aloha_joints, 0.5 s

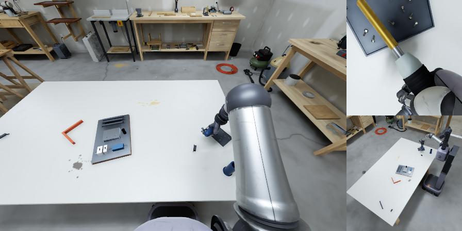R joints 117 0 -20 83 -131 58 -96, 522 -180 852, 33 74 -58, -57 -33 -75, 0, tips 14 55 98, 17 60 105, 4 33 102, -10 44 101. Torso joints 767. Base. Head 0 50. Camera 129 -2 1436, 65 0 -76, 0 -100 0
[2.047, 0.007, -0.352, 1.451, -2.293, 1.007, -1.671, 0.00, 0.014, 0.055, 0.098, 0.017, 0.060, 0.105, 0.004, 0.033, 0.102, -0.010, 0.044, 0.101, 0.767, 0.000, 0.000, 0.000, -0.001, 0.866]

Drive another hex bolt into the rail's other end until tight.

[1.965, -0.003, -0.304, 1.448, -2.315, 0.835, -1.810, 0.00, 0.017, 0.072, 0.087, 0.017, 0.054, 0.103, 0.005, 0.027, 0.099, -0.010, 0.044, 0.101, 0.766, 0.000, 0.000, 0.000, 0.000, 0.866]
